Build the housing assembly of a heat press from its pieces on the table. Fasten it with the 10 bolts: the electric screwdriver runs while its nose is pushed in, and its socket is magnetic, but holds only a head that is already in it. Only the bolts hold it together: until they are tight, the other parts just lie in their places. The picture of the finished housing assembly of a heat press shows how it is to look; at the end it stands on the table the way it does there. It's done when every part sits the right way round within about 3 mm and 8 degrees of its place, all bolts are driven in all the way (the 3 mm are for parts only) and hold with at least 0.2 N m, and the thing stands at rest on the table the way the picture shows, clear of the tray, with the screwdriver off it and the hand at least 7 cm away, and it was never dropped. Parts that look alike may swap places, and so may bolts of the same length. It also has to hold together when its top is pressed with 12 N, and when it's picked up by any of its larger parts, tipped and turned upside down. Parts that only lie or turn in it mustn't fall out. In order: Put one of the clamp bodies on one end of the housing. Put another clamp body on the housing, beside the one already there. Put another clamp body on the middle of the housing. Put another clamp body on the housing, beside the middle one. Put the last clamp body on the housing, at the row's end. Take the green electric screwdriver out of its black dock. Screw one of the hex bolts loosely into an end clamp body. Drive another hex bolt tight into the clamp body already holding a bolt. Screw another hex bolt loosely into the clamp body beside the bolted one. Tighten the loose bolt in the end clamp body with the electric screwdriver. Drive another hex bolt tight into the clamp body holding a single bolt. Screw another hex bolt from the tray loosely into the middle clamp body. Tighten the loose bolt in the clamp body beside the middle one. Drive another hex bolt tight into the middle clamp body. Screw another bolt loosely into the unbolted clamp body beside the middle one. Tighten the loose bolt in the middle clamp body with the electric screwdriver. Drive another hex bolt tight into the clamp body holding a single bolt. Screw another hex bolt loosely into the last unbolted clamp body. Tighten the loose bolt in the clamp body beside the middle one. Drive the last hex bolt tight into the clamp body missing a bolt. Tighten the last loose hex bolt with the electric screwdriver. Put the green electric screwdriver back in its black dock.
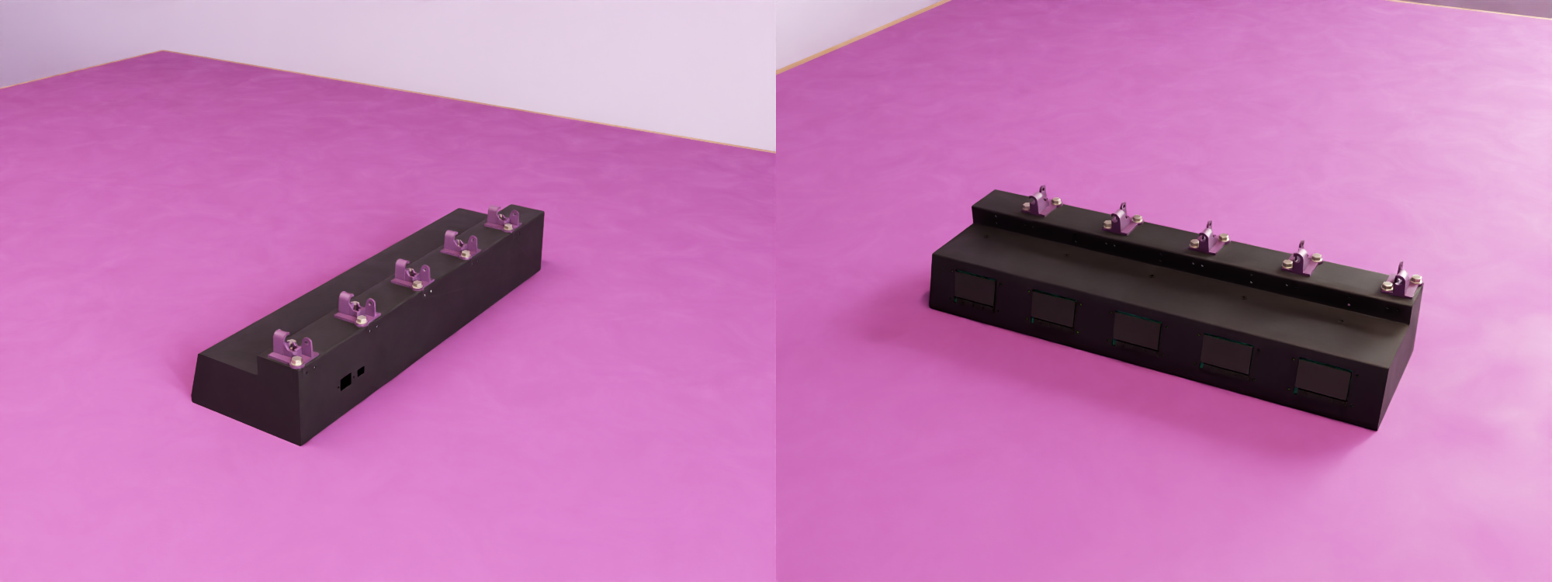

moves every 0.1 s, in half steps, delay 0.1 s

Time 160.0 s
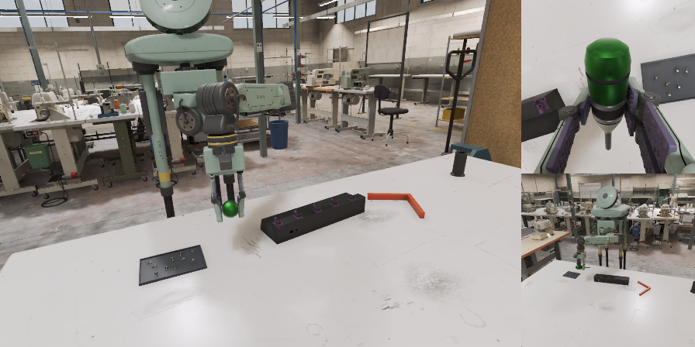C520 R479574398502599489401500483037e515521486

R502514502
hold
R500498500
hold
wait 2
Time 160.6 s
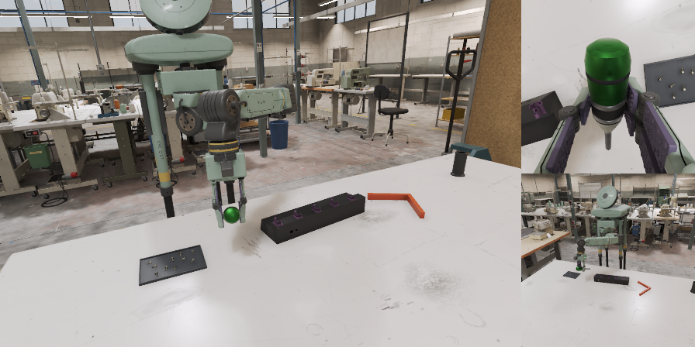C520 R479577398502599489401500483037e515523486

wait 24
R500496500500498500500
R494490503502480502500
R487482506502460502500
R483486506502440502500
R481496508504428501500
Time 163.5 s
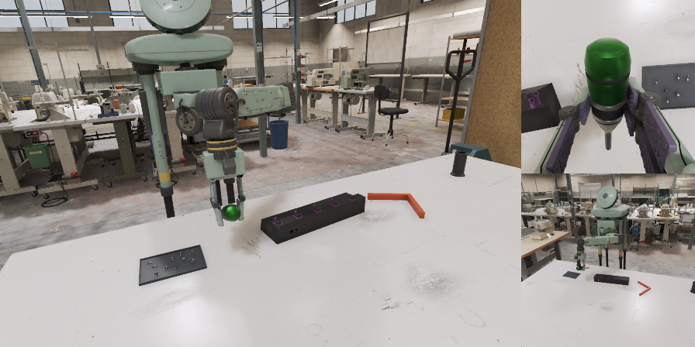C520 R478575398503600491405500468037e514521485

R479504509504422501500
R477506509502420502500
R477508509502418502500
R481512508502420500500
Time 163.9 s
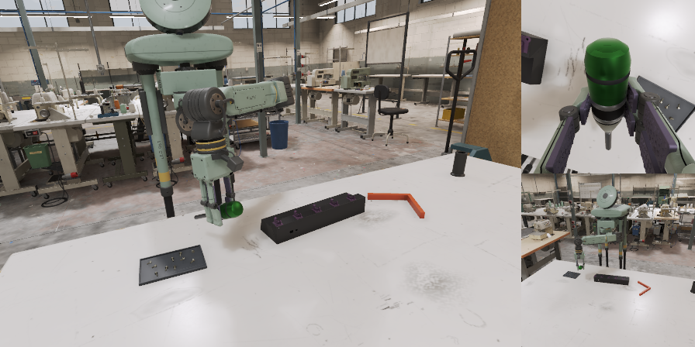C520 R473576400505600495438500421037e512517483

R479516509502420498500e488494483
R477518509502420498500
R479522509499422496500
R481526506499424494500
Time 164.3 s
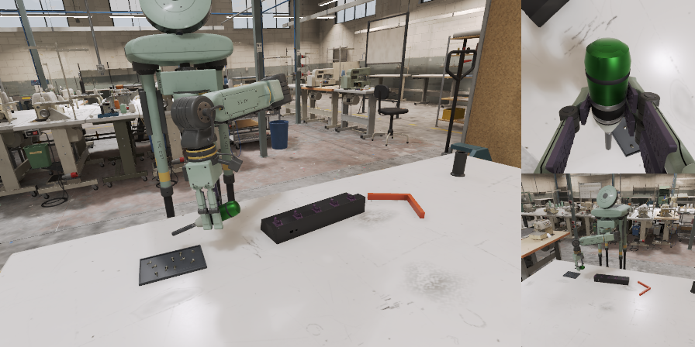C520 R468579402508600501495501400037e509515479

R485528506499446496500
R492526503500474500500
R498516502500490500500
R500504500
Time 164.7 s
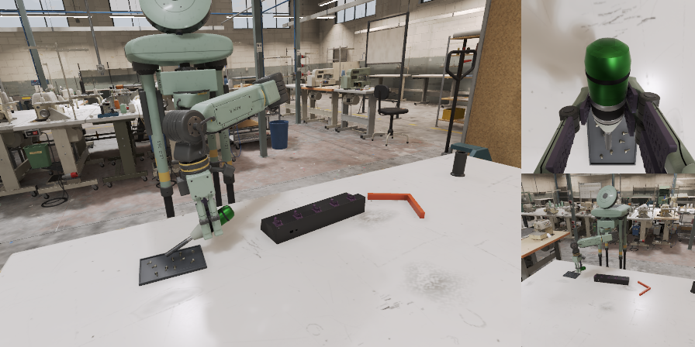C520 R465586403510599504535501406037e507515476

R498498500
hold
hold
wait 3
R500498500500498500500
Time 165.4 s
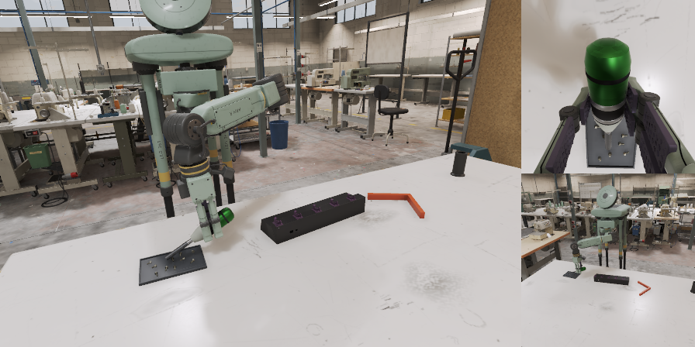C520 R465587403510599504536501407036e507515476

hold
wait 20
R498498500
R489500495
R483504490
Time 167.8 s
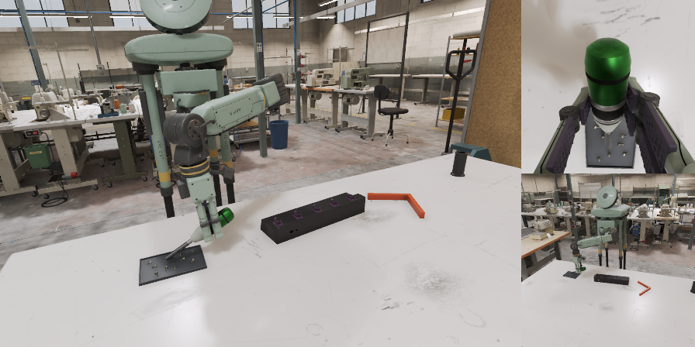C520 R465587403510599504537501407036e507515476

R483506490
R487504494
R494500499498500500500
R498498500
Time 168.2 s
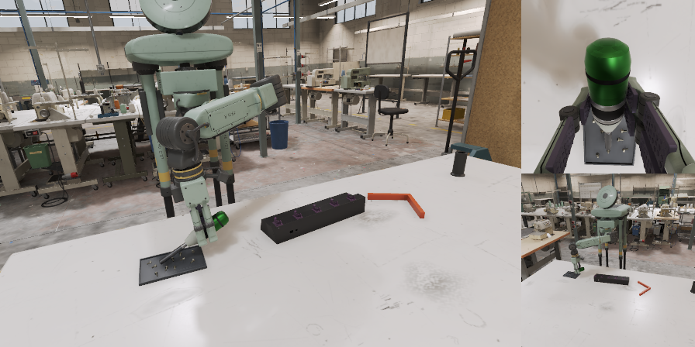C520 R461588401510599505537501407036e505516473

R500498500
hold
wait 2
R502498502
R504498503
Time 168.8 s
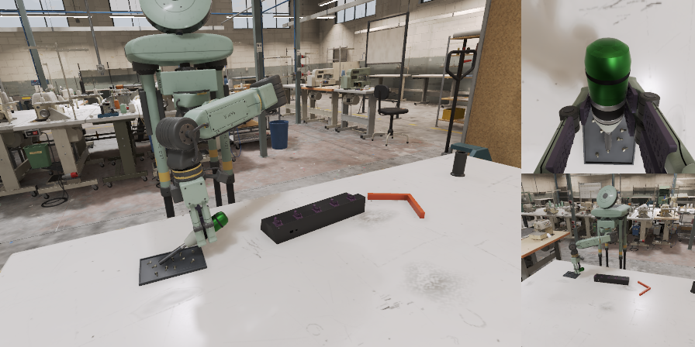C520 R461589401510599504537500407036e505516473

hold
hold
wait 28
R498498500
R494498499
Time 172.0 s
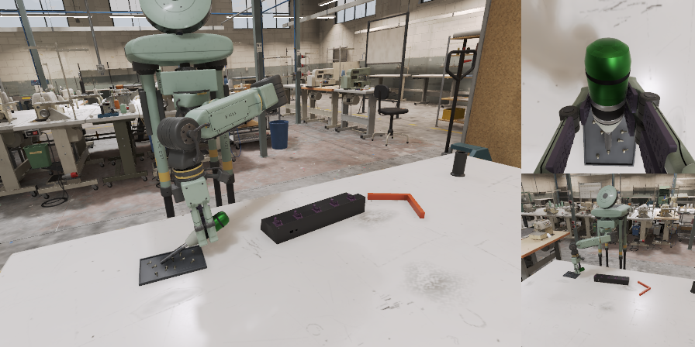C520 R462589402510599504537500407036e506516474

R492498497
R492498497
R494498499
R496498501
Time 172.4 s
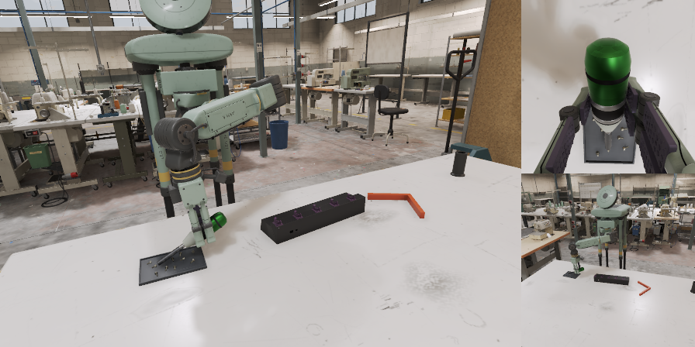C520 R460589401510599504537500407036e505516473

R498498498
R499498496
R499498496
R498498498
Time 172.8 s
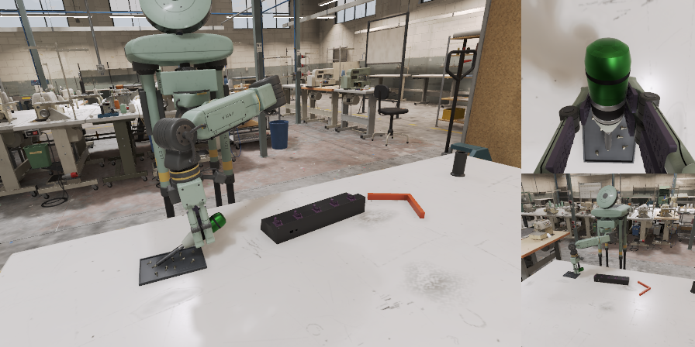C520 R460589400510599504537500407036e505516472

R496498501
R496498501
R494498499
R490498497
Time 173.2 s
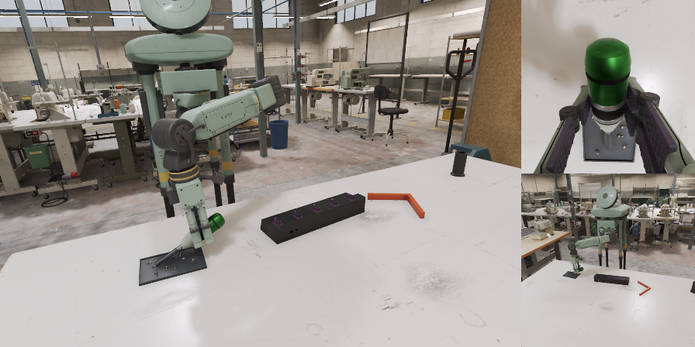C520 R459589400510599504537500407036e504517472

R485496496
R483496494
R485496494
R487496496
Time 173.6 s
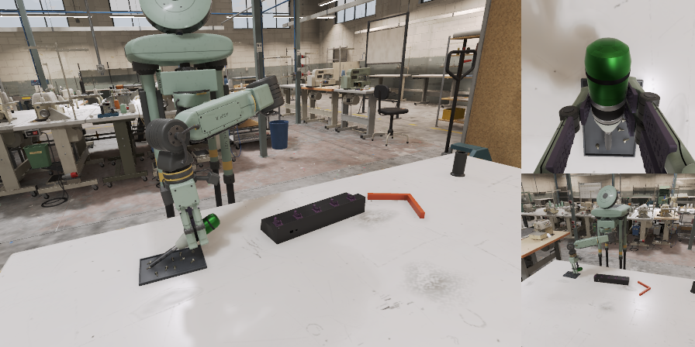C520 R456589399510599504537500407036e503516470

R492496497
R494498497
hold
R498498498
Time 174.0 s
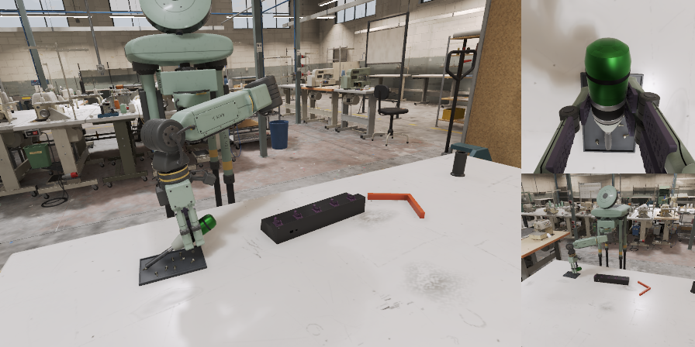C520 R454589398510599504537500407036e501516469

R498498500
R498498500
R500496500
R502494500
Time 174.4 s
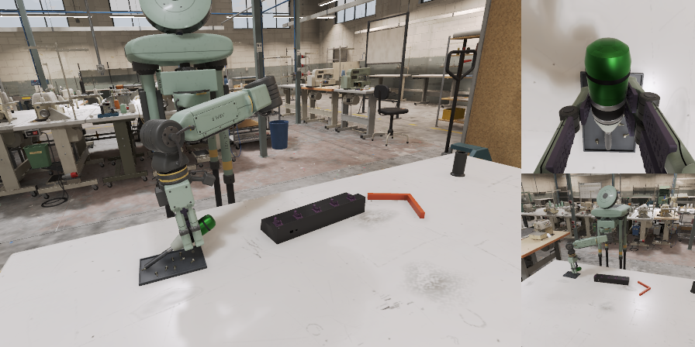C520 R454589398510599504537500407036e501517468

R506494503506496503500
R513494504519490508500
R515496506528486511500
R515496506532484512500
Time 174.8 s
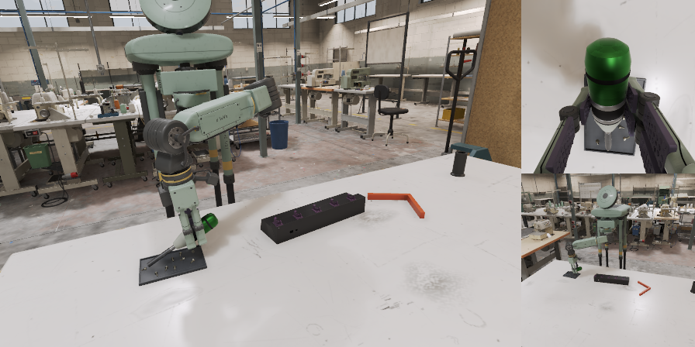C520 R456588399505599514541510409036e501518467

R513496506525488509500
R506498503511494505500
hold
hold
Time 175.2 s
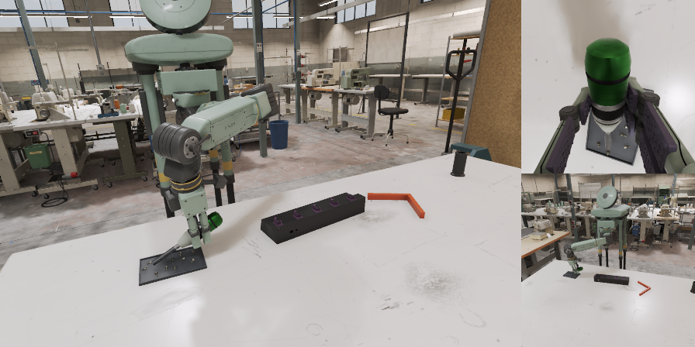C520 R458588400498596528547525415036e499521464

hold
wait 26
R496502499
R491506495
R491506495
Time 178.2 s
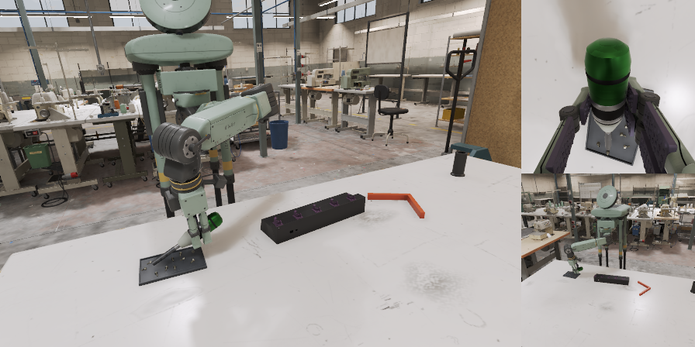C520 R458588400498596527547525415036e499521464

R492500497
R492496497
R492496497
R494498499
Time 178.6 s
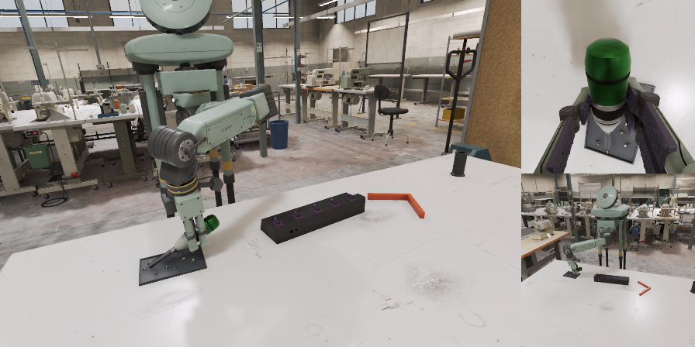C520 R456589399498596527547525415036e497522462

R496498499
R496498499
R496498499
R496498499
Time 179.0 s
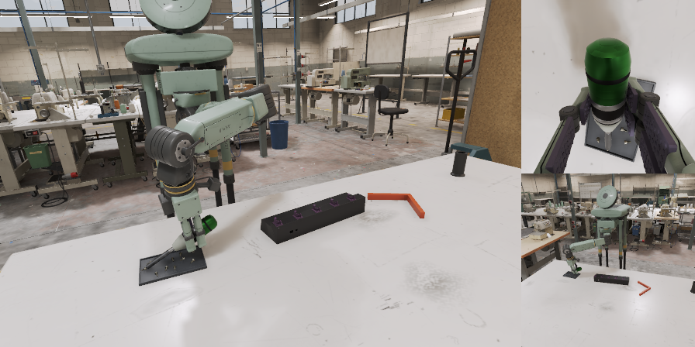C520 R455589399498596527547525415036e497522462

R496498499
hold
hold
R502496500
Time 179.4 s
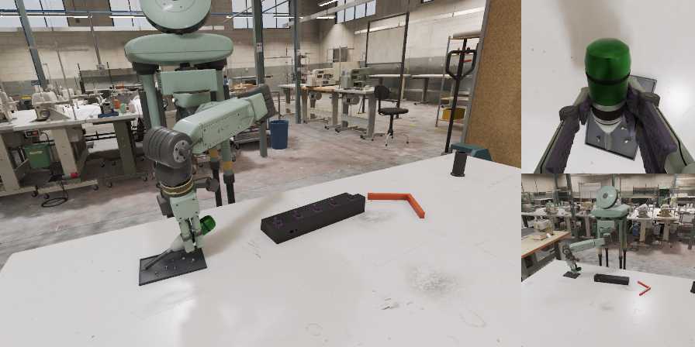C520 R454589398498596527547525415036e496522461

R504494501
R506492503489506495500
R506492503477512491500
R508494503470514488500e527480535
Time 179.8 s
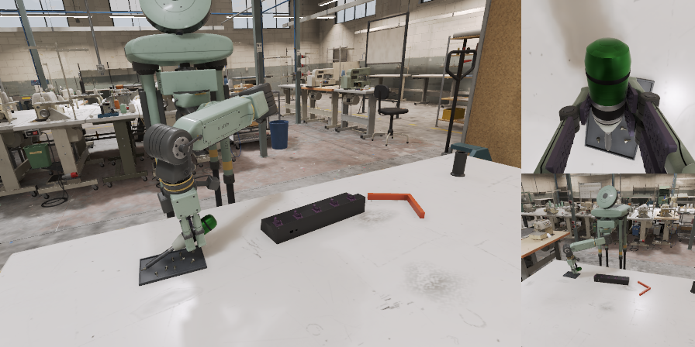C520 R455588399501598522544519413036e497521463

R508496503470516488500
R508498503470516490500
R508498501470516488500
R508498503470516488500
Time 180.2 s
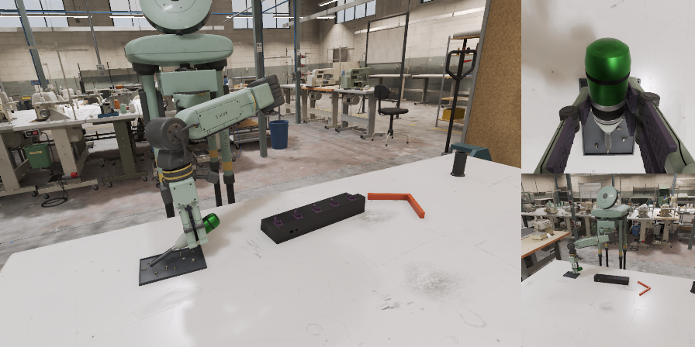C520 R457588399512599498534494406036e503516471

R508496503470516490500
R504496503481510494500
hold
hold
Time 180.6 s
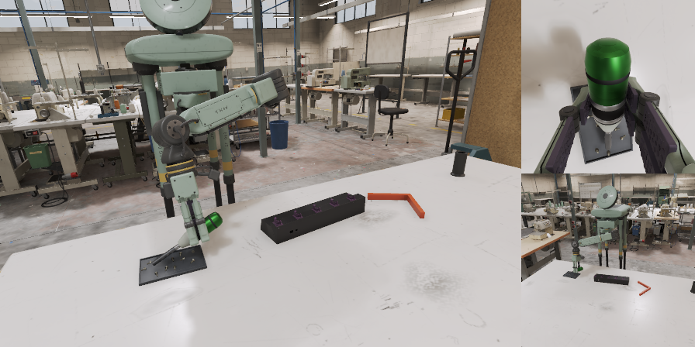C520 R458588400517596479525475406036e507512478

hold
hold
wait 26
R496502499
R492504497498500498500
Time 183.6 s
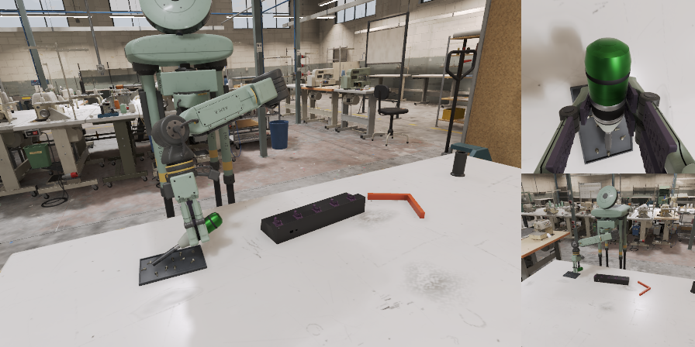C520 R458588400517596480525476406036e507512478

R490502497
R490498497500500500500
R494498497
R494498499
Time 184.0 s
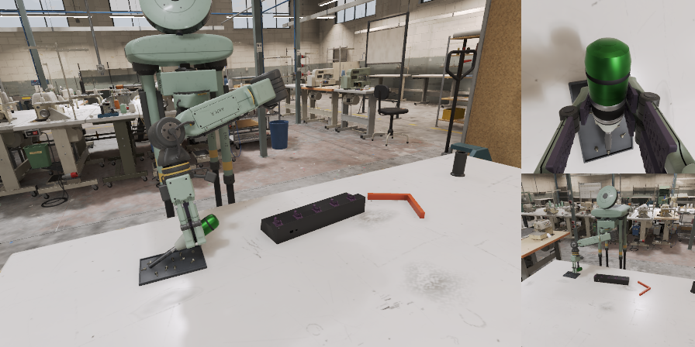C520 R456589399518596479525475406036e506513476

R494498499
hold
R496498499
R496498499
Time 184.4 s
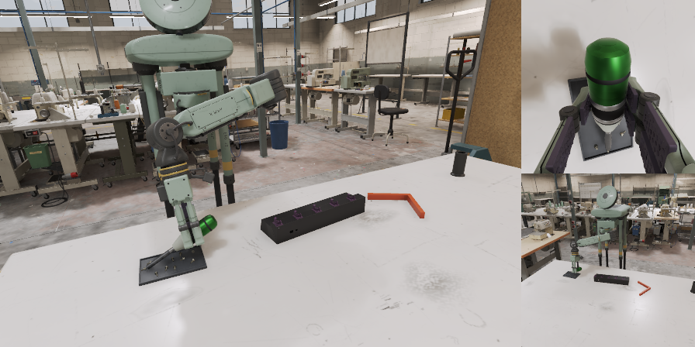C520 R455589398518596479525475406036e505513475

R496496499
R496496501
hold
hold
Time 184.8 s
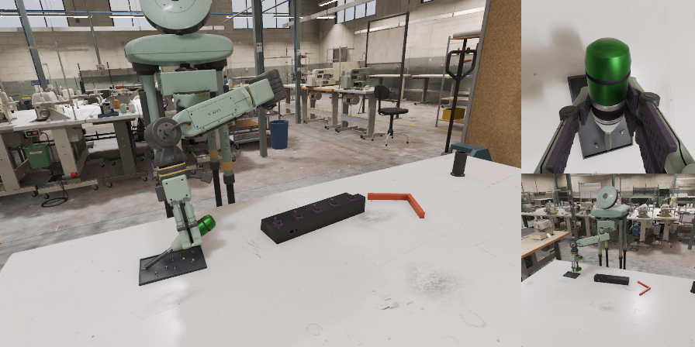C520 R454589398518596479525475406036e505513475

R502496500
R504494501504498501500
R506492501515492506500
R506494501524486511500
R504496501528484511500
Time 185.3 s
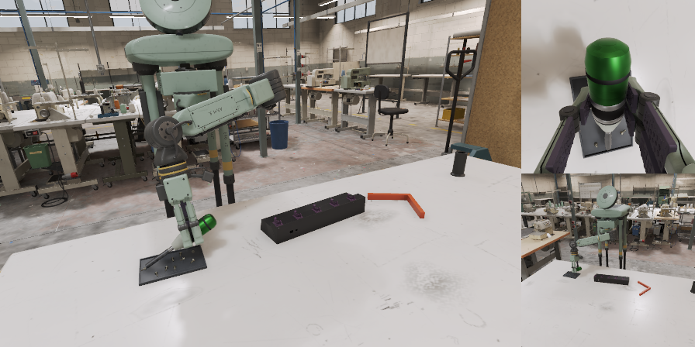C520 R455588399516597485528481406036e505513474

R504498503530486510500
R504498503530486510500
R504498503528486513500
R504498501528484513500
